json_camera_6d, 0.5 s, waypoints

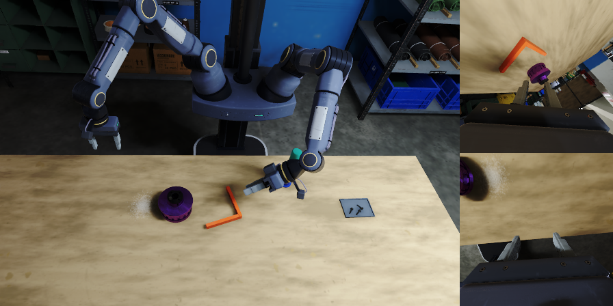R -426 -27 1060, -8 63 77, -99 -1 -10, 68. L 63 120 1012, -85 42 32, -24 24 -94, 32. Base. Camera 987, 8 -63 -77
{"right": {"position": [-0.426, -0.027, 1.060], "rotation": [0.053, 0.774, -0.632, -0.995, -0.013, -0.099], "gripper": 0.068}, "left": {"position": [0.063, 0.120, 1.012], "rotation": [0.474, 0.875, 0.099, -0.242, 0.237, -0.941], "gripper": 0.032}, "base": [0.000, 0.000, 0.000]}

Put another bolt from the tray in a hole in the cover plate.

{"right": {"position": [-0.426, -0.027, 1.060], "rotation": [0.053, 0.773, -0.632, -0.995, -0.013, -0.099], "gripper": 0.068}, "left": {"position": [0.192, 0.124, 1.029], "rotation": [0.376, 0.837, -0.398, -0.662, -0.059, -0.747], "gripper": 0.032}, "base": [0.000, 0.000, 0.000]}
